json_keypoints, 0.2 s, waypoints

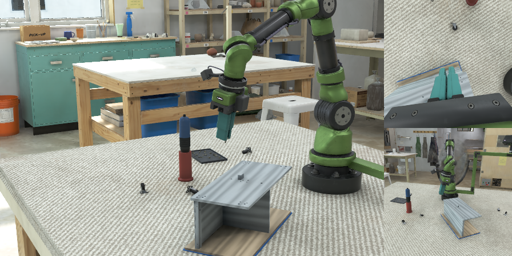R 370 0 204, 4 -22 -97, -90 -43 6, 6. Camera 1087 1149 540, -46 -85 -23, -88 48 -2
{"arm": {"points": [365.1, 26.5, 321.0, 382.0, 5.4, 203.4, 358.5, -5.9, 204.9]}}

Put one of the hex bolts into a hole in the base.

{"arm": {"points": [388.5, 57.8, 317.7, 404.0, 52.4, 198.4, 386.6, 42.2, 198.3]}}
